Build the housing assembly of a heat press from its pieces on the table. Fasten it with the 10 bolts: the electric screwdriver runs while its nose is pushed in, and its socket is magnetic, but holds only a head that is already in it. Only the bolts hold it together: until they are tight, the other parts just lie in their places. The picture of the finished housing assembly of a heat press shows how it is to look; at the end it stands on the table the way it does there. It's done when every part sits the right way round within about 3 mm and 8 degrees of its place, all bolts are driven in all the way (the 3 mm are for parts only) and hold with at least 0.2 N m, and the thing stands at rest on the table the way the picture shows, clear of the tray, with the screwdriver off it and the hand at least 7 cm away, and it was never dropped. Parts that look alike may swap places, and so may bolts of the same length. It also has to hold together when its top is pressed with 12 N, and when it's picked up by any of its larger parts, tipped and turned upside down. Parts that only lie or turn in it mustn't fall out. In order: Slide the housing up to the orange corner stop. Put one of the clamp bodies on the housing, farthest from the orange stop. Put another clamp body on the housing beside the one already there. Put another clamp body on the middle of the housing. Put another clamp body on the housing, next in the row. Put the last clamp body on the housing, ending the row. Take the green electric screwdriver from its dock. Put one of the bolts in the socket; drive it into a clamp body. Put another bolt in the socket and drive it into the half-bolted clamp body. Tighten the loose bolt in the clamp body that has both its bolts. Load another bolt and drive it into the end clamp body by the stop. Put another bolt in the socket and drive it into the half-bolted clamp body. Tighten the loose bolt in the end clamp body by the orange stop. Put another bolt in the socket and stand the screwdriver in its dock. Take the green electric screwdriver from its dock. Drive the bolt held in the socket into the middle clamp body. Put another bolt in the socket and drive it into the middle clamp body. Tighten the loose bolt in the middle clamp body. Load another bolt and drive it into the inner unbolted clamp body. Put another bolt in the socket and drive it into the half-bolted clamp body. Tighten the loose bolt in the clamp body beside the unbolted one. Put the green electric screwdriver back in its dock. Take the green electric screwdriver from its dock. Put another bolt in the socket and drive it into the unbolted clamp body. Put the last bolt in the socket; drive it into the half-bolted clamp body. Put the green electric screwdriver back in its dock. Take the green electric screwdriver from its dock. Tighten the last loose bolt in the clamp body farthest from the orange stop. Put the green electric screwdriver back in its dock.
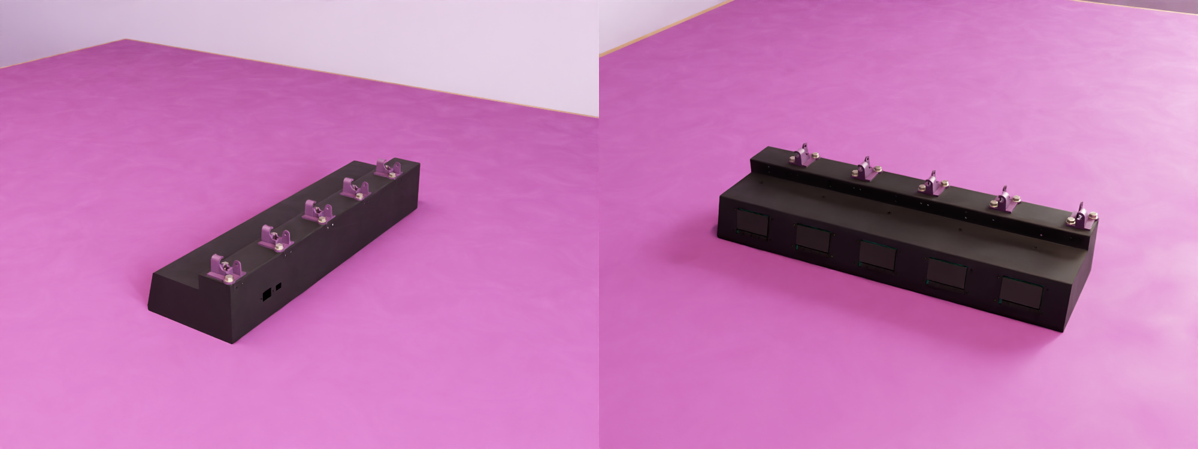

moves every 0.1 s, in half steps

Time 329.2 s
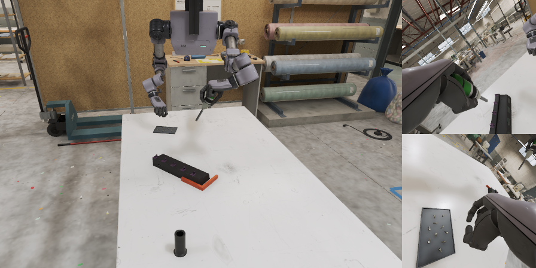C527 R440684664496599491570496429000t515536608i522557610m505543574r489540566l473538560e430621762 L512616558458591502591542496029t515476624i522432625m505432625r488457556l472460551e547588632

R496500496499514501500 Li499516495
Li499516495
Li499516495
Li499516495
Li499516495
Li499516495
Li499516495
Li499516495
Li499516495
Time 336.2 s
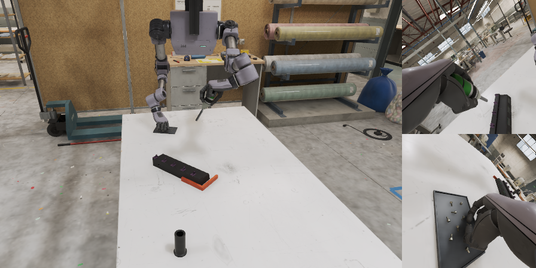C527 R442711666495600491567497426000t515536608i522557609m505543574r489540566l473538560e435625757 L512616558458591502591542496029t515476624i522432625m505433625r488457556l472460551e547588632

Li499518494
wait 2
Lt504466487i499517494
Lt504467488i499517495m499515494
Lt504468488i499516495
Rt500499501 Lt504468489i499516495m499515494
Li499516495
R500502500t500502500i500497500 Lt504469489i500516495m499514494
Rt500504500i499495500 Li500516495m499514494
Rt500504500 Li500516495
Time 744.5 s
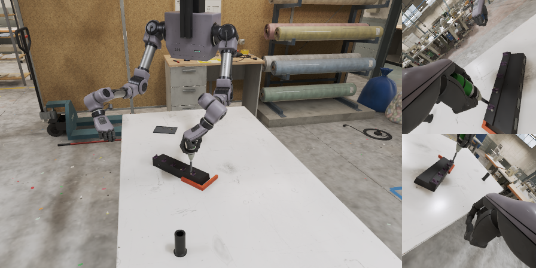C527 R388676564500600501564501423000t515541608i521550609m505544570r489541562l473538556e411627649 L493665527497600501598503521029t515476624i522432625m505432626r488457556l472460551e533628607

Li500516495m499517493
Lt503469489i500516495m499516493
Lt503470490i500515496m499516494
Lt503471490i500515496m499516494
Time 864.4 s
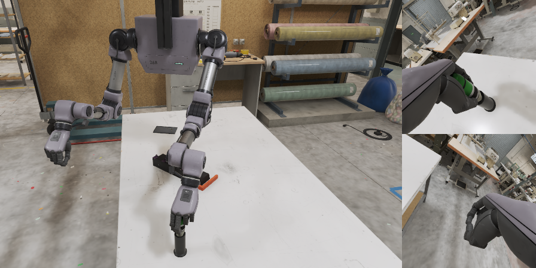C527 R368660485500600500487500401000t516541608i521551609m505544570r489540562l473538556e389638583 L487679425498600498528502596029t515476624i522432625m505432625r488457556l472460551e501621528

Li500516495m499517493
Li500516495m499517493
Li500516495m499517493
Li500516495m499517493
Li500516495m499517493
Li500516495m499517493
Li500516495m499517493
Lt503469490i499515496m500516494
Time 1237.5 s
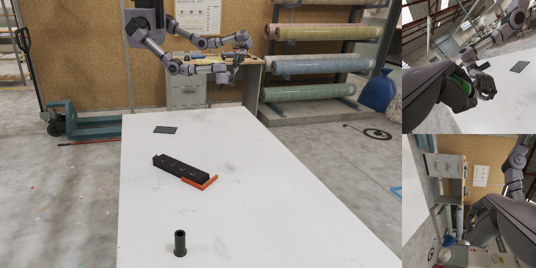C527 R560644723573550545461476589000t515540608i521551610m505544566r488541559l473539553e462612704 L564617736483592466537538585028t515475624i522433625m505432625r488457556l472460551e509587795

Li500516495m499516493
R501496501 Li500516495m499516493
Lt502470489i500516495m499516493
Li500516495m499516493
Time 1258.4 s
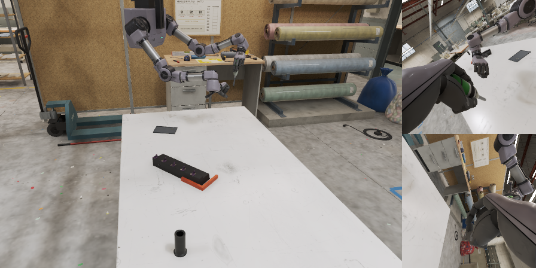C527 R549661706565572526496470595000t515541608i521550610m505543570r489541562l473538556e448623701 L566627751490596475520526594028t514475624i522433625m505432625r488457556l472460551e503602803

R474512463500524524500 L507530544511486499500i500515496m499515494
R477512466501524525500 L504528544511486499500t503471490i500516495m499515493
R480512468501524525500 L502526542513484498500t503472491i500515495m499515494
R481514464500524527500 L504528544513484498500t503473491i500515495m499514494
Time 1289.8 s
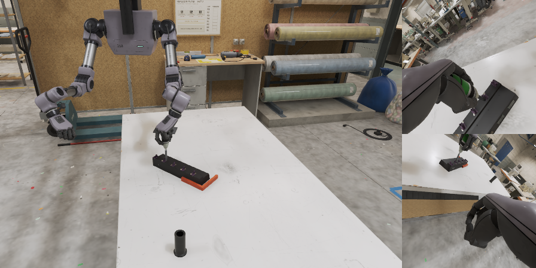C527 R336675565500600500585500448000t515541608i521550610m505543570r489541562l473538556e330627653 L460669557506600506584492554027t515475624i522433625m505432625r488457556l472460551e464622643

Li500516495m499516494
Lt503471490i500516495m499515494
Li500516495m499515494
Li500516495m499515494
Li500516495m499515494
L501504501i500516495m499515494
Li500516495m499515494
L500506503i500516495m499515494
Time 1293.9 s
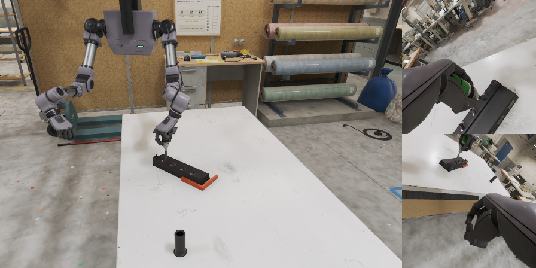C527 R336675565500600500585500448000t515541608i521550610m505543570r489541562l473538556e330627653 L460670557506600505584492554027t515475624i522433625m505432625r488457556l472460551e464622644

Lt502471490i500516495m499515494
Li500516495m499515494
Li500516495m499515494
Lt503471490i500516495m499515494
Li500516495m499515494
Li500516495m499515494
Li500516495m499515494
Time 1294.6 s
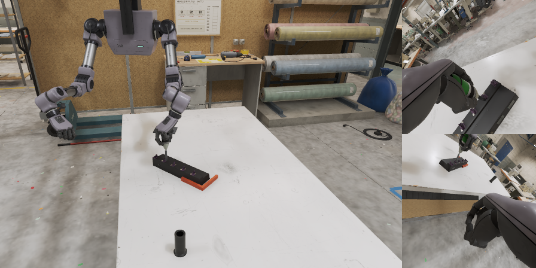C527 R336675565500600500585500448000t515541608i521550610m505543570r489541562l473538556e330627653 L460670557506600505584492554027t514475624i522433625m505432625r488457556l472460551e464622644

Li500516495m499515494
Li500516495m499515494
Li500516495m499515494
L501506501i500516495m499515494
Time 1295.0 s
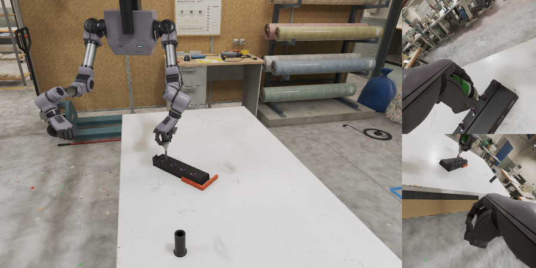C527 R336675565500600500585500448000t515541608i521550610m505543570r489541562l473538556e330627653 L460670557506600505584492554027t514475624i522433625m505432625r488457556l472460551e464622644

L500508503i500516495m499515494
L500510503i500516495m499515494
L500512503i500516495m499515494
L500512503i500516495m499515494
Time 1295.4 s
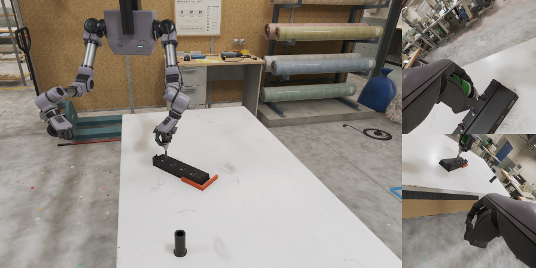C527 R336675565500600500585500448000t515541608i521550610m505543570r489541562l473538556e330627653 L460671557506600505584492554027t514475624i522433625m505432625r488457556l472460551e464622644

L502514504i500516495m499515494
Li500516495m499515494
Lt503470490i500516495m499516494
Li500516495m499516493
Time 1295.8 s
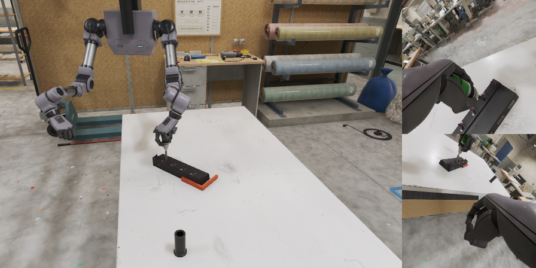C527 R336675565500600500585500448000t515541608i521550610m505543570r489541562l473538556e330627653 L460671557506600505584493554027t514475624i522433625m505433625r488457556l472460551e464622644

Li500516495m499516493
Li500516495m499516494
Li500516495m499516494
Li500516495m499516494
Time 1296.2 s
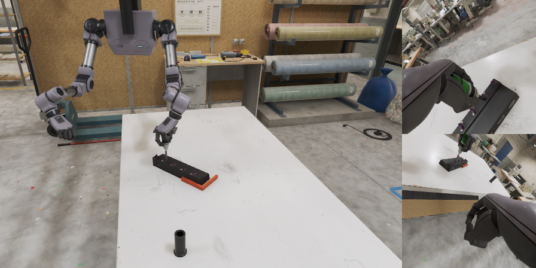C527 R336675565500600500585500448000t515541608i521550610m505543570r489541562l473538556e330627653 L460671557506600505583493555027t519474624i522432625m505433625r488457556l472460551e464622644

Lt498470489i500517495
Li500517494m499516493
Li500517494m499516493
Lt500469488i500517494m499516493
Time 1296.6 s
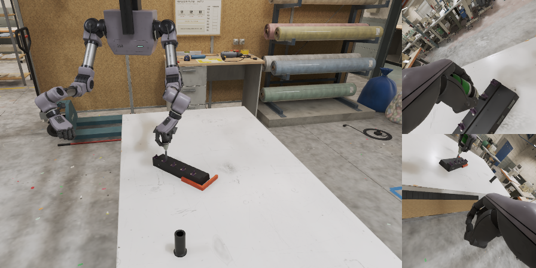C527 R336675565500600500585500448000t515541608i521550610m505543570r489541562l473538556e330627653 L460671557506600505584493554027t516475624i522433625m505433625r488457556l472460551e464622644

Lt500467487i500518494m499517492
Lt500465486i499519494m499518492
Lt501464486i499520494
Lt501463485i499520494m499519492
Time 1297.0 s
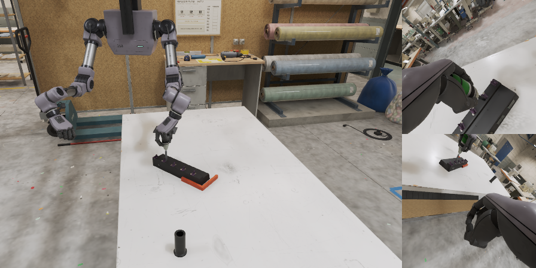C527 R336675565500600500585500448000t515541608i521550610m505543570r489541562l473538556e330627653 L460671557506600505584493554027t516475624i522433625m505433625r488457556l472460551e464622644

Lt501464486i499520494
Lt500466487i499518494m499517493
Lt500468488i500517494m499516493
Lt499471490i500515495m499515494
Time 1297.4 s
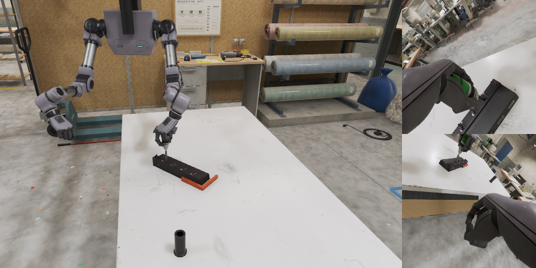C527 R336675565500600500585500448000t515541608i521550610m505543570r489541562l473538556e330627653 L460671557505600505584493554027t516475624i522433625m505433625r488457556l472460551e464622644

Lt499473491i500515496
Li500515496m499514495
Lt499471490i500516495m499515494
L500508503i500516495m499515494
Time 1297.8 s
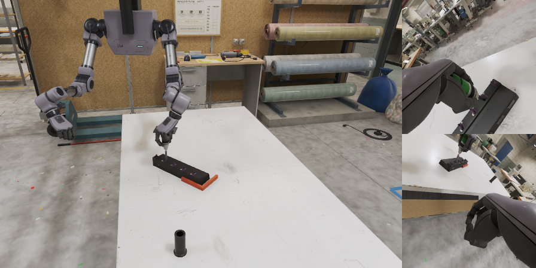C527 R336675565500600500585500448000t515541608i521550610m505543570r489541562l473538556e330627653 L460671557505600505584493554027t515475624i522433625m505433625r488457556l472460551e464622644

L500506503t499470490i500516495m499515494
L501502501t499469489i500517495m499516493
L500500500i500517495m499516493
L501498499t500470489i500516495m499516493
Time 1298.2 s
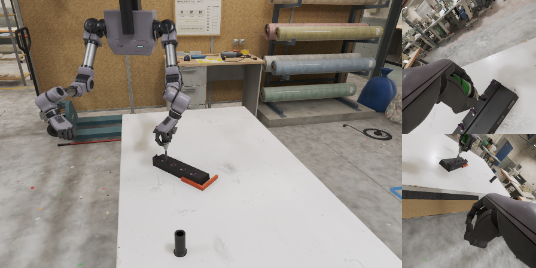C527 R336675565500600500585500448000t515541608i521550610m505543570r489541562l473538556e330627653 L460670557505600506584492554027t515475624i522433625m505433625r488457556l472460551e464622643

L503496497500500500500i500516495m499516494
L507498498499500504500i500516495m499516494
L514500499498500511500t499470489i500516495m499516493
L523502502497500519500i500516495m499515493
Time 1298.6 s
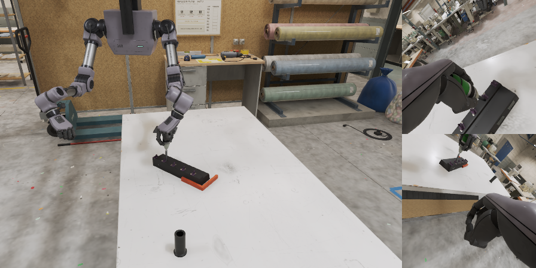C527 R336675565500600500585500448000t515541608i521550610m505543570r489541562l473538556e330627653 L462670557500600505584497554027t515475624i522433625m505433625r488457556l472460551e467621643

L529502504496500526500i500516495m499515494
L530504503494500527500i500516495m499515494
L528506501496500526500i500516495m499516493
L527506503494500527500i500516495m499516493
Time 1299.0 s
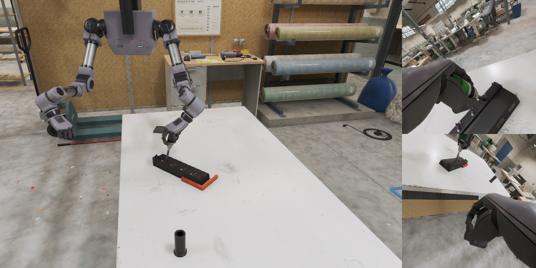C527 R336675565500600500585500448000t515541608i521550610m505543570r489541562l473538556e330627653 L467671558480598503583515554027t514475624i522433625m505433625r488457556l472460551e476619644

L526506504496500526500i500516495m499516493
L521506503497500521500t500469489i500516495m499516494
L517504499497500516500i500516495m499516494
L508498500498500509500i500516495m499516493
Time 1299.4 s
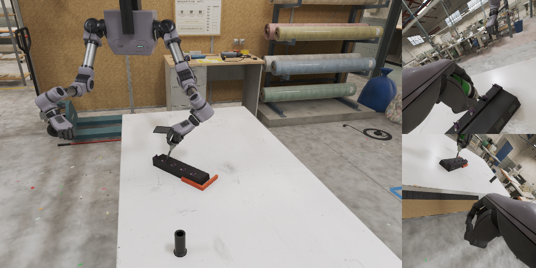C527 R336675565500600500585500448000t515541608i521550610m505543570r489541562l473538556e330627653 L471672558467594501580528553027t514475624i522433625m505433625r488457556l472460551e482615642

L506492500i500516495m499515493
L507484498t501470489i500516495m499515493
L510480498t501470490i500515495m499515494
L508482500t501470489i500516495m499516493
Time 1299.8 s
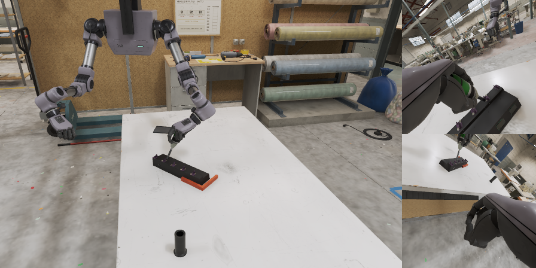C527 R336675565500600500585500448000t515541608i521550610m505543570r489541562l473538556e330627653 L472669558466594501580528553028t514475624i522433625m505432625r488457556l472460551e484614642

L507486501t501469489i500516495m499516493
L504492501i500516495m499516493
Li500516495m499516494
Li500516495m499516494
Li500516495m499516494
Lt502470490i500515495m499516494
Li500515495m499515494
Lt501471490i500515495m499515494
Li500515495m499515494
Lt502471490i500515495m499515494
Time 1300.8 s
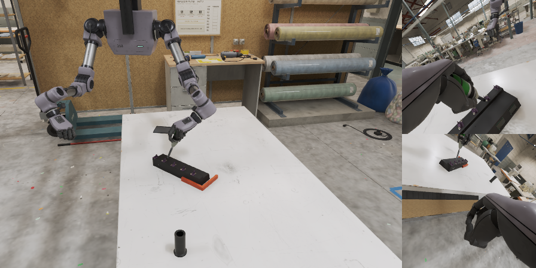C527 R336675565500600500585500448000t515541608i521550610m505543570r489541562l473538556e330627653 L473667558466594501580528553028t514475624i522433625m505432625r488457556l472460551e485614643

Li500515495m499516493
Lt502470489i500515495m499516493
Li500516495m499516493
Li500516495m499516493
Lt502469489i500516495m499516493
Li500516495m499516493
Li500516495m499516493
Li500516495m499516493
Li500516495m499516493
Li500516495m499516493
Lt502470489i500516495m499516493
Li500516495m499516493
Li500516495m499516493
Lt502469489i500516495m499516493
Li500516495m499516493
Li500516495m499516493
Li500516495m499516493
Li500516495m499516493
Li500516495m499516493
Li500516495
Li500516495
Li500516495
Li500516495
Lt503470489i500516495
Li500516495
Li500516495m499516494
Lt502469489i500516495m499516494
Li500516495m499516494
Li500516495m499516493
Lt502470489i500516495m499515493
Lt502470490i500515495m499515494
Li500515495m499515494
Li500516495m499515494
Li500516495m499515494
Li500515495m499515494
Li500515495m499515494
Li500515495m499515494
Li500515495m499515494
Li500515495m499515494
Li500515495m499515494
Li500515495m499515494
Li500515495m499515494
Li500515495m499515494
Li500515495m499515494
Li500515495m499515494
Li500515495m499515494
Li500515495m499515494
Li500515495m499515494
Li500515495m499515494
Li500515495m499515494
Li500515495m499515494
Li500515495m499515494
Li500515495m499515494
Li500515495m499515494
Li500515495m499515494
Li500515495m499515494
Li500515495m499515494
Li500515495m499515494
Li500515495m499515494
Li500515495m499515494
Li500515495m499515494
Li500515495m499515494
Li500515495m499515494
Li500515495m499515494
Li500515495m499515494
Li500515495m499515494
Li500515495m499515494
Li500515495m499515494
Li500515495m499515494
Li500515495m499515494
Li500515495m499515494
Li500515495m499515494
Li500515495m499515494
Li500515495m499515494
Li500515495m499515494
Li500515495m499515494
Li500515495m499515494
Li500515495m499515494
Li500515495m499515494
Li500515495m499515494
Li500515495m499515494
Li500515495m499515494
Li500515495m499515494
Li500515495m499515494
Li500515495m499515494
Li500515495m499515494
Li500515495m499515494
Li500515496m499515494
Li500515496m499515494
Li500515495m499515494
Lt502471490i500515495m499515494
Lt502472490i500514495m499514494
Lt502472491i500514496m499514495
Lt502471490i500515495m499514494
Lt502469489i500516495m499516494
Li500516495m499516494
Li500516495m499516494
Li500516495m499515493
Lt502470489i500515495m499515493
Lt502470490i500515496m499515494
Li500515495m499515494
Lt502469489i500516495m499516494
Li500516495m499515494
Lt502470489i500515495m499515494
Lt502470490i500515495m499515494
Li500515495m499515494
Li500515495m499515494
Lt502471490i500515495m499515494
Li500515495m499515494
Li500515495m499515494
Lt502470490i500515495m499515494
Li500515496m499515494
Li500515496m499515494
Li500515495m499515494
Lt502471490i500515495m499515494
Lt502472490i500514495m499514494
Lt502472491i500514496m499514495
Lt502471490i500515495m499515494
Lt502469489i500516495m499515494
Li500515495
Lt502470489i500515495
Li500515495
Li500515495
Li500516495m499515493
Li500516495m499516493
Lt502469489i500516495m499516493
Li500516495m499516494
Li500516495m499516494
Li500516495m499515494
Lt502470489i500515495
Lt502470490i500515496m499515494
Li500515495m499515494
Li500515495m499515494
Lt502471490i500515495m499515494
Li500515495m499515494
Li500514495m499514494
Li500515495m499515494
Li500515496m499515494
Lt502469489i500516495m499516493
L499496499i500516495m499516494
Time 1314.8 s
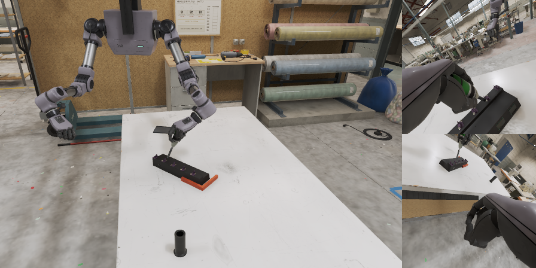C527 R336675565500600500585500448000t515541608i521550610m505543570r489541562l473538556e330627653 L473667558466594501580528553028t514475624i522433625m505433625r488457556l472460551e485614643

L496496499500500497500i500515495m499515494
L491494498500500492500t502470490i500515495m499515494
L484492497502500483500t502471490i500515495m499515494
L474488493504500477500i500515495m499515494
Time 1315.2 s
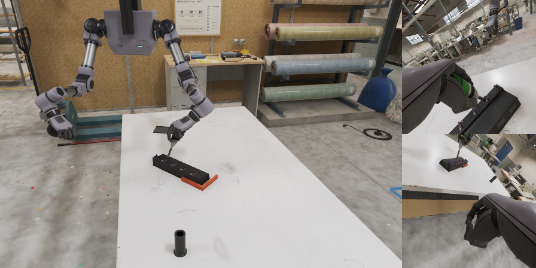C527 R336675565500600500585500448000t515541608i521550610m505543570r489541562l473538556e330627653 L471667558472596501581523553028t514475624i522433625m505433625r488457556l472460551e483616644

L463488491504500474500i500515495m499515494
L454490491504500471500i500515495m499515494
L446494491504500471500i500515495m499515494
L443496489504500471500i500515496m499515494
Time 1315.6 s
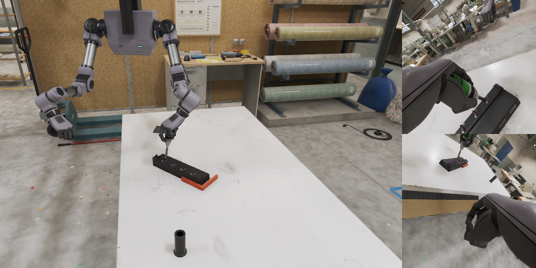C527 R336675565500600500585500448000t515541608i521550610m505543570r489541562l473538556e330627653 L462665557492600505584504554028t514475624i522433625m505433625r488457556l472460551e471620643

L451500491503500479500i500515496m499515494
L466504493502500486500i500515495m499515494
L481506497501500490500i500515495m499515494
L491504498t502472490i500514495m499514494
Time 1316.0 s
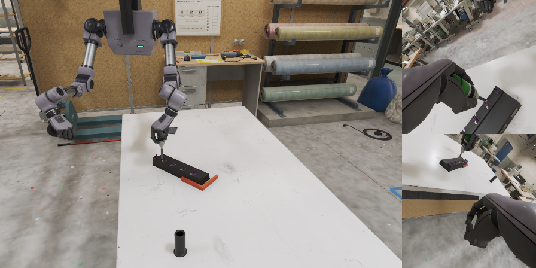C527 R336675565500600500585500448000t515541608i521550610m505543570r489541562l473538556e330627653 L455666555505600506584493554028t514475624i522433625m505432625r488457556l472460551e461621641

Lt502472491i500514496m499514495
Li500514495m499514494
Lt502470489i500515495m499515493
Li500515495m499515493
Lt502469489i500516495m499516494
Lt503466487i500517494m499517493
Li500518495m499518493
Li500518495m499518493
Li500517494
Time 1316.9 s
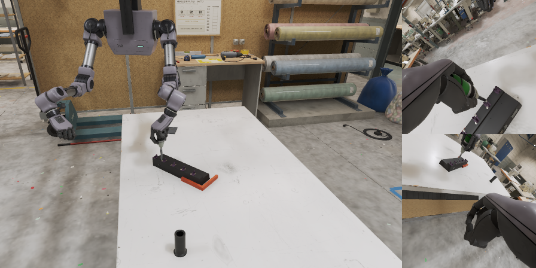C527 R336675565500600500585500448000t515541608i521550610m505543570r489541562l473538556e330627653 L454667555505600506584492554027t514475624i522433626m505433625r488457556l472460551e460621641

Lt503468488i500517494m499516493
Lt502471490i500515495m499515494
Lt502472491i500514496m499514494
Li500514496m499514494
Lt502473491i500514496m499514494
Li500514495m499514494
Li500514495m499514494
Lt502472490i500514495m499514494
Lt502469489i500516495m499516493
Lt503467488i500517495m499517493
Lt503466487i500518494
Li500518494
Lt503467488i500517495m499517493
Li500517495m499517493
Lt502468488i500517495m499516493
Lt502470489i500515495
Lt502472490i500514495m499515494
Li500514495m499514494
Lt502472491i500514496m499514494
Lt502470489i500516495m499516493
Lt503468488i500516495m499516493
Li500516495m499516493
Li500516495m499516493
Li500516495m499516493
Lt502469489i500516495m499516493
Li500516495m499516493
Li500516495m499516493
Lt502470489i500516495m499516493
Lt502471490i500515496m499515494
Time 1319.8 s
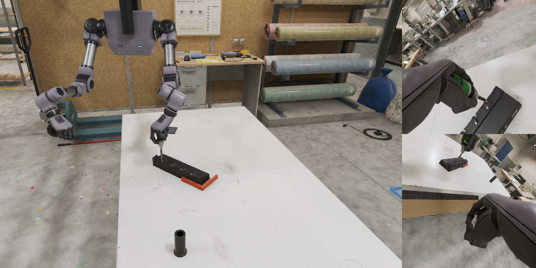C527 R336675565500600500585500448000t515541608i521550610m505543570r489541562l473538556e330627653 L454667555505600506584492554028t514475624i522433626m505432625r488457556l472460551e460621641

Li500515495m499515494
Lt503470489i500516495m499516493
Lt502470490i500516496m499515494
Li500516495
Lt502471490i500515495m499515494
Lt502472491i500514495m499514494
Lt502474492i500513496m499514495
Lt502473491i500514496m499514494
Li500514496m499514494
Lt502470490i500515496m499515494
Lt503468488i500517495m499516493
Li500517494m499517493
Lt503469489i500516495m499516493
Li500516495m499516493
Li500516495m499516493
Lt502470489i500515495m499516493
Li500515495
Li500515495m499515494
Li500515495
Li500516495m499516493
Lt503469489i500516495m499516493
Li500516495m499516493
Li500516495m499516493
Li500516495m499516493
Lt502470489i500516495
Li500516495
Li500515495
Li500515495
Li500516495
Li500516495m499516493
Li500516495m499516493
Li500516495m499516493
Li500516495m499516493
Lt503470489i500516495m499516493
Li500516495m499516493
Li500516495m499516493
Li500516495m499516493
Li500516495m499516493
Li500516495m499516493
Li500516495m499516493
Li500516495m499516493
Li500516495m499516493
Li500516495m499516493
Li500516495m499516493
Li500516495m499516493
Li500516495m499516493
Li500516495m499516493
Li500516495m499516493
Li500516495m499516493
Li500516495m499516493
Li500516495m499516493
Li500516495m499516493
Li500516495m499516493
Li500516495m499516493
Li500516495m499516493
Li500516495m499516493
Li500516495m499516493
Li500516495m499516493
Li500516495m499516494
Li500516495m499516494
Li500516495m499516493
Li500516495m499516493
L500498500i500515495m499515493
L501502501i500515495
L502504504i500516495
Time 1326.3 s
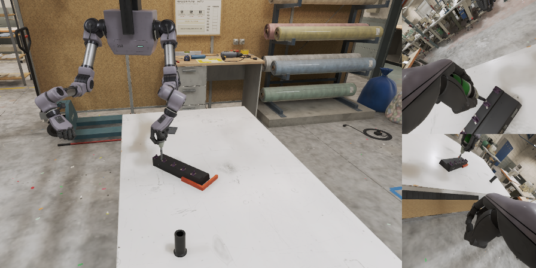C527 R336675565500600500585500448000t515541608i521550610m505543570r489541562l473538556e330627653 L455667556505600506584492554028t514475624i522433625m505432625r488457556l472460551e460621642

L502504504t503469489i500516495m499516494
L501504501t503468488i500517494m499517493
L501504501i500517494m499517493
L501502501i500517494m499517493
